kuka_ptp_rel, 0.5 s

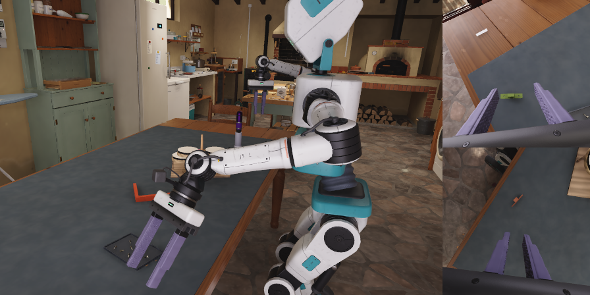R joints 130 80 -114 107 -79 103 91, 378 -429 998, 0 0 -100, 90 43 0, 27. L joints 96 103 -111 96 51 -57 -109, 358 737 848, 29 53 -80, 88 -47 1, 73. Torso joints 323. Base. Camera 24 1240 1311, 30 -91 -29, -94 -33 4

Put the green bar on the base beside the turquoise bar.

R: PTP_REL {A1 0.05, A2 0.03, A3 0.03, A4 0.05, A5 0.01, A6 0.06, A7 0.03}
L: PTP_REL {A1 -0.47, A2 1.09, A3 -6.63, A4 -3.84, A5 -3.01, A6 12.03, A7 -2.59}
L: GRIP(76.7)
